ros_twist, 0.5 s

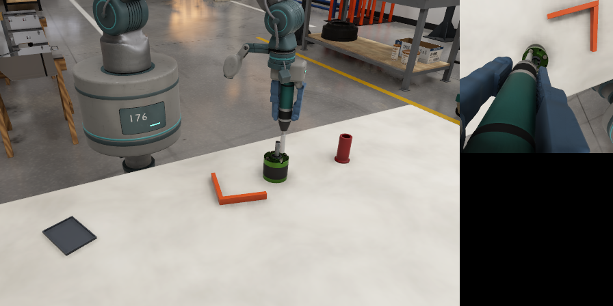R 501 281 211, 1 1 -100, -71 -70 -1, 35. Base. Camera 1274 -270 635, -77 40 -50, 46 89 1

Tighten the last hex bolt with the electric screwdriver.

twist: {linear: {x: 0.003, y: -0.005, z: -0.026}, angular: {x: 0.00, y: 0.00, z: 0.00}}
gripper: {position: 0.025}
cmd_vel: {linear: {x: 0.000, y: 0.000}, angular: {z: 0.000}}
